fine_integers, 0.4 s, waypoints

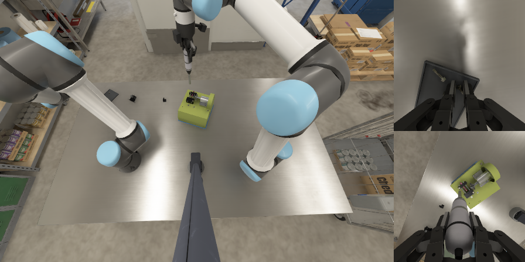R 485 23 394, -1 0 -100, -87 -50 1, 34. L 513 711 28, -1 -3 -100, 20 98 -3, 13. Camera -102 -2 840, 39 -1 -92, -3 -100 0
48535,2272,39368,27123,-15714,-56,3444,51348,71109,2848,-3213,-31200,450,1295

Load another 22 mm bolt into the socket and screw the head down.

48526,2274,39478,27124,-15713,-55,2462,51349,71118,2834,-3207,-31201,456,794
